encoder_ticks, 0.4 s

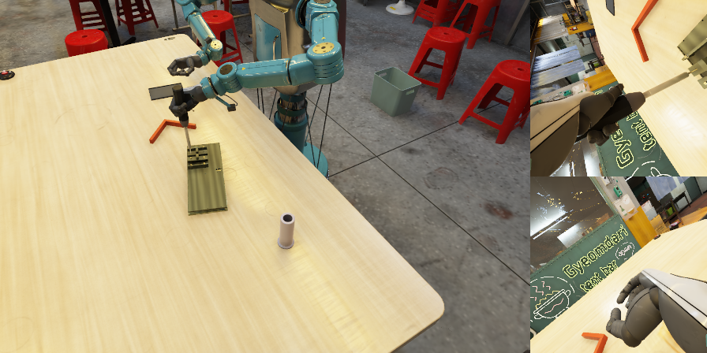R joints 80 41 -122 123 -35 -79 -160, 503 -95 127, 62 76 -20, 77 -64 -4, 3, tips 18 34 107, 18 61 108, 6 43 74. L joints 99 62 -104 107 13 -28 4, 652 291 208, 83 36 -42, -37 93 5, 0, tips 67 -96 78, 21 -31 72, 5 -29 60. Torso joints 255. Base. Camera 839 1181 833, -36 -61 -71, -87 50 1
2954,2517,661,3446,1653,1145,222,3,18,34,107,18,61,108,6,43,74,3170,2750,861,3263,2200,1728,2096,0,67,-96,78,21,-31,72,5,-29,60,255,0,0,2048

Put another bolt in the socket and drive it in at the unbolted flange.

2954,2517,661,3446,1652,1145,222,3,18,33,107,18,61,108,6,43,74,3174,2752,859,3268,2207,1724,2093,0,65,-96,80,21,-31,65,5,-35,57,255,0,0,2048
